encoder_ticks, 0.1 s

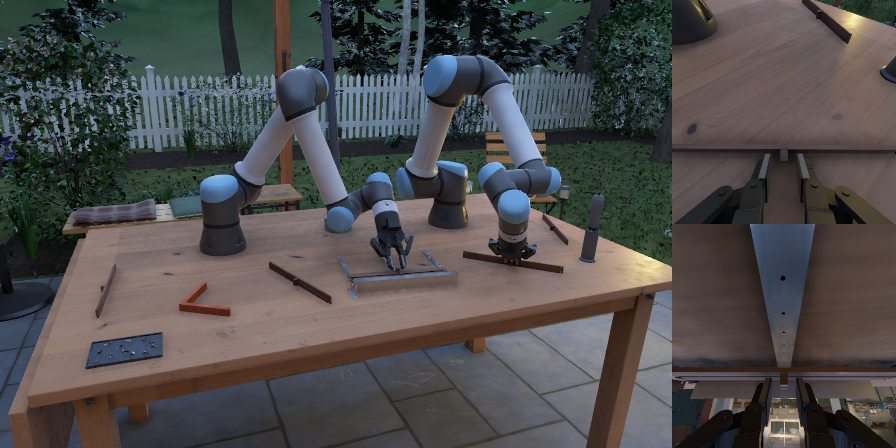R joints 55 36 121 185 133 -129, 419 34 40, 75 -10 -65, 14 99 0, 26. L joints 2 26 107 101 115 147, 496 374 38, -48 44 -76, 67 74 0, 26. Camera 1639 -570 612, -90 31 -32, 32 95 1
2671,2457,3420,4151,3562,584,26,2067,2347,3268,3193,3354,3719,26

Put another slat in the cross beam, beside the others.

2674,2448,3421,4142,3563,587,26,2066,2353,3277,3210,3355,3717,26
